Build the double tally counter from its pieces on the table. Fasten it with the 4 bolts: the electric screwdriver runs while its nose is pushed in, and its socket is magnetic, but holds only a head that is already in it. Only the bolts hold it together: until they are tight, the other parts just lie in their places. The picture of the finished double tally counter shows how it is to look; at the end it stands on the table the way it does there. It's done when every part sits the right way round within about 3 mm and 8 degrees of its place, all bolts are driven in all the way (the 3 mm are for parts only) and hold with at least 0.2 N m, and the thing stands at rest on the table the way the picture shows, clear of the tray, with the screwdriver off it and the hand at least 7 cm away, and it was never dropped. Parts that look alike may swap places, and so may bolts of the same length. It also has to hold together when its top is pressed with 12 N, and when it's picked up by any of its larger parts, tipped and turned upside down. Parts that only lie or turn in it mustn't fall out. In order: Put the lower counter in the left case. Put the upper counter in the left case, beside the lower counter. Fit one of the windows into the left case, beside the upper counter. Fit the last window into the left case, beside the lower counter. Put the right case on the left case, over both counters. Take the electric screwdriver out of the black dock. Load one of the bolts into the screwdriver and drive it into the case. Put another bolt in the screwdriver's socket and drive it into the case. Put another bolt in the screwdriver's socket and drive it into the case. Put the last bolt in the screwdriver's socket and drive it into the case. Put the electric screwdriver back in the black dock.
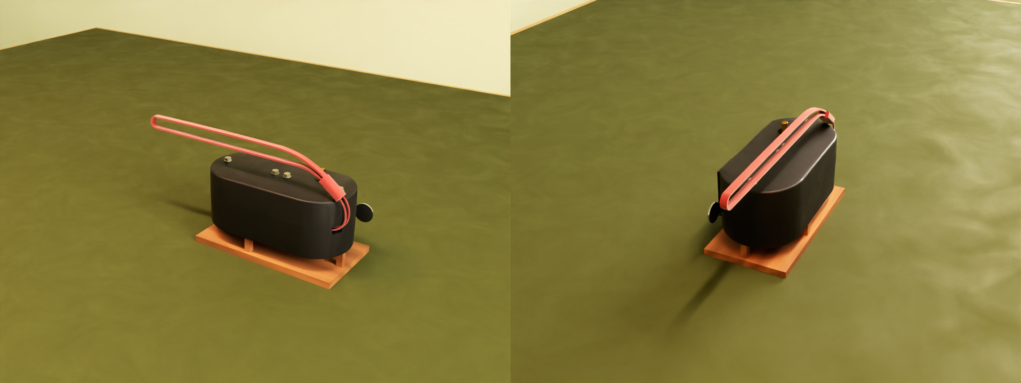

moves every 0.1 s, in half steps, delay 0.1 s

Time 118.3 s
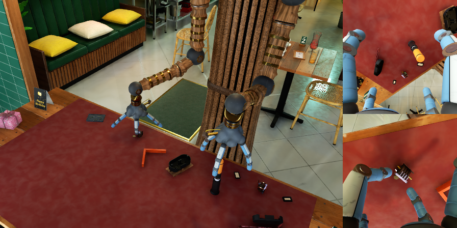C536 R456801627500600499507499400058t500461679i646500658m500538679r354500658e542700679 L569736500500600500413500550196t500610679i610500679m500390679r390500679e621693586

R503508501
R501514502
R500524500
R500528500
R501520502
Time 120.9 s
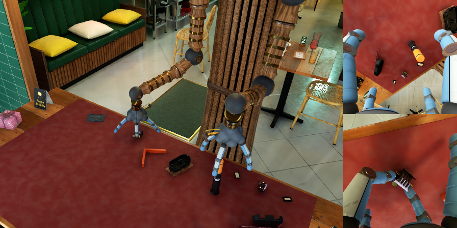C536 R457809627500600499507499400038t500472678i633500668m500529679r367500668e539700679 L569735500500600500413500550196t500610679i610500679m500390679r390500679e621693586

Ri492500505r508500505
Ri492500505r508500505
Ri492500504r508500504
hold
Ri496500502r504500502
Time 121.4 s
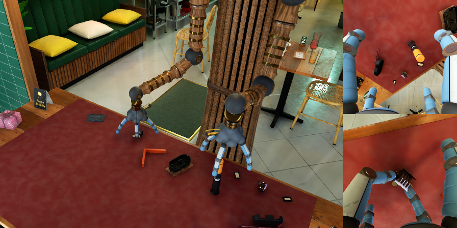C536 R457809627500600499507499400038t500472679i620500675m500529679r380500675e539700679 L569736500500600500413500550196t500610679i610500679m500390679r390500679e621693586

Ri496500501r504500501 Li503500499r497500499
Ri497500501r503500501 Li513500494r487500494
Li519500491r481500491
Li524500487r476500487
Li519500489r481500489
Li515500489r485500489
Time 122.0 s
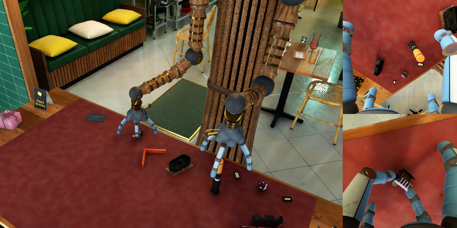C536 R457809627500600499507499400038t500472679i616500677m500529679r384500677e539700679 L569736500500600500413500550196t500610679i633500668m500390679r367500668e621693586

Li510500492r490500492
hold
hold
hold
hold
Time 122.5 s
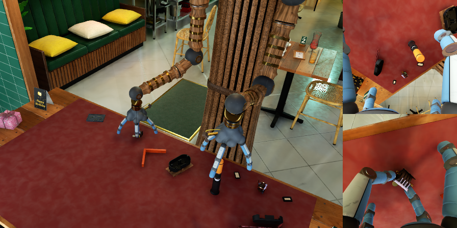C536 R457809627500600499507499400038t500472679i616500677m500529679r384500677e539700679 L569736500500600500413500550196t500610679i645500658m500390679r355500658e621693586

R501494502 Lt500495500m500505500
R501486502 Lt500490500m500510500
R503472498 Lt500488500m500512500
R507454491501506497500 Lt500491500m500511500
R516442479501516490500 Lt500493500m500511500
R531444458501530481500 Lt500495500m500511500
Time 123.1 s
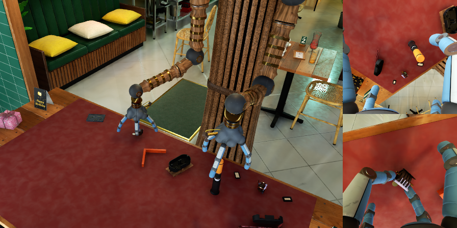C536 R457803626501600500506499400038t500472679i616500677m500529679r384500677e541700679 L569736500500600500413500550174t500597679i646500658m500403679r354500658e621693586

R541454439499540475500 Lt500495500m500511500
R545466427499546470500 Lt500494500m500511500
R547474426500548468500 Lt500493500m500511500
R550474427500548468500 L499500505501500502500t500492500m500512500
R551472428500550468500 L496502509500500504500t500492500m500512500
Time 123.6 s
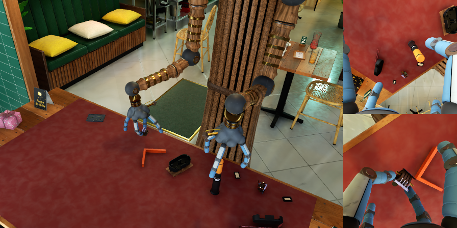C536 R468792610522597495469503405038t500472679i616500677m500529679r384500677e534700675 L569736500500600500413500550147t500587679i646500658m500420679r354500658e621693586

R551472428498550469500 L491504517501500509500t500492500m500512500
R551472428498550469500 L483508526501500513500t500492500m500512500
R555472428497550467500 L472516535502500520500t500492500m500512500
R554472426497550467500 L460522542503500524500t500492500m500512500
R551472421498550469500 L452526553504500530500t500490500m500512500
